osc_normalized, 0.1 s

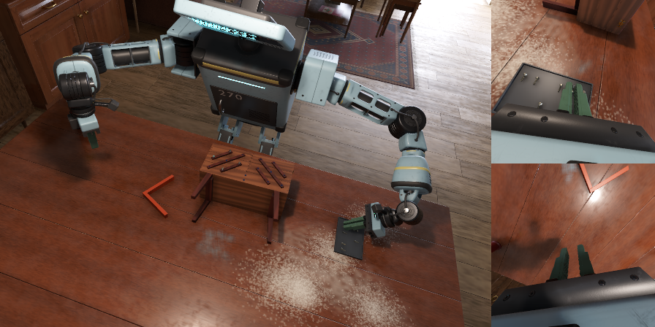R 524 -365 236, 0 -1 -100, 67 74 -1, 18. L 379 492 21, 8 -76 -65, -99 -11 1, 6. Base. Camera 1159 257 1019, -67 -14 -73, -30 95 9

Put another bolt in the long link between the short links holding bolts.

[0.000, 0.000, 0.000, 0.000, 0.000, 0.000, 0.67, -0.004, -0.026, 0.058, -0.004, 0.032, 0.013, 1.00, 0.000, 0.000, 0.000]
